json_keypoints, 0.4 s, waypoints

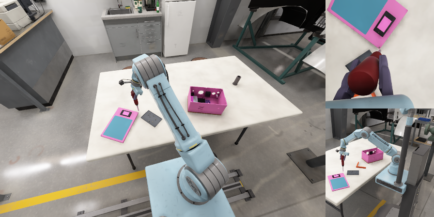R 653 217 973, -8 41 -91, 96 28 4, 34. Base. Camera 14 166 1568, 61 -16 -78, -25 -97 0
{"arm": {"points": [662.1, 167.6, 1081.7, 626.7, 209.2, 971.4, 678.5, 224.2, 973.7]}, "base": [0.0, 0.0, 0.000]}

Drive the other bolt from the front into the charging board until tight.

{"arm": {"points": [663.4, 169.0, 1079.5, 643.1, 214.8, 970.0, 662.3, 220.7, 970.7]}}
